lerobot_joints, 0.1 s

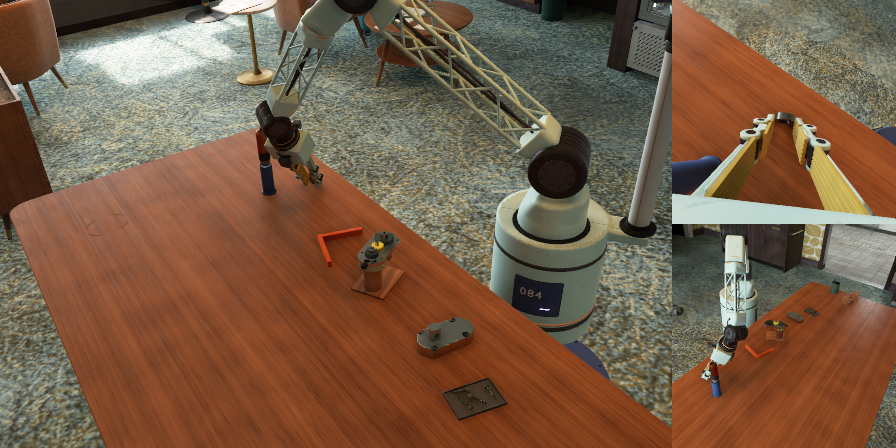R joints 87 46 103 -45 45 135, -100 -761 29, -50 4 -87, 9 100 0, 35. Torso joints 21. Base. Camera 1588 122 1161, -74 -36 -57, -39 92 -6
{"j1.pos": 87.2, "j2.pos": 46.3, "j3.pos": 103.3, "j4.pos": -45.2, "j5.pos": 44.7, "j6.pos": 134.8, "grip.pos": 20, "t1.pos": 21.1, "forward.pos": 0.0, "left.pos": 0.0, "turn_left.pos": 0.0}

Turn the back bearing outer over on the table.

{"j1.pos": 87.2, "j2.pos": 46.3, "j3.pos": 103.3, "j4.pos": -45.1, "j5.pos": 44.7, "j6.pos": 134.8, "grip.pos": 28, "t1.pos": 21.1, "forward.pos": 0.0, "left.pos": 0.0, "turn_left.pos": 0.0}
